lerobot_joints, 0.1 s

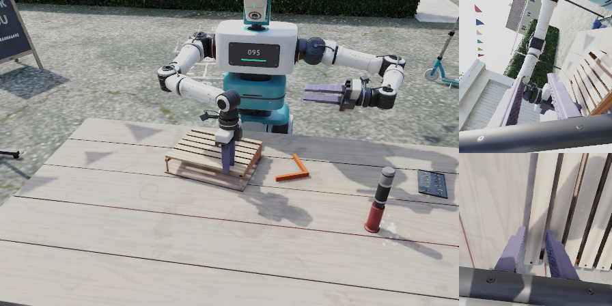R joints 84 12 -84 70 -97 93 -20, 533 -41 89, 0 0 -100, -98 21 0, 36. L joints 41 82 -43 103 -6 72 -150, 387 212 329, -1 -100 1, -50 0 -87, 43. Torso joints 298. Base. Camera 1597 128 875, -82 -13 -56, -16 99 0
{"right_j1.pos": 84.4, "right_j2.pos": 11.7, "right_j3.pos": -83.6, "right_j4.pos": 70.3, "right_j5.pos": -97.1, "right_j6.pos": 93.0, "right_j7.pos": -19.8, "right_grip.pos": 28, "left_j1.pos": 41.4, "left_j2.pos": 81.9, "left_j3.pos": -43.1, "left_j4.pos": 102.9, "left_j5.pos": -5.6, "left_j6.pos": 72.0, "left_j7.pos": -150.5, "left_grip.pos": 34, "t1.pos": 298.1, "forward.pos": 0.0, "left.pos": 0.0, "turn_left.pos": 0.0}

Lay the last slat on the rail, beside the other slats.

{"right_j1.pos": 85.2, "right_j2.pos": 9.6, "right_j3.pos": -83.4, "right_j4.pos": 68.0, "right_j5.pos": -96.8, "right_j6.pos": 93.6, "right_j7.pos": -19.9, "right_grip.pos": 33, "left_j1.pos": 41.4, "left_j2.pos": 81.9, "left_j3.pos": -43.1, "left_j4.pos": 102.9, "left_j5.pos": -5.6, "left_j6.pos": 72.1, "left_j7.pos": -150.5, "left_grip.pos": 34, "t1.pos": 298.1, "forward.pos": 0.0, "left.pos": 0.0, "turn_left.pos": 0.0}
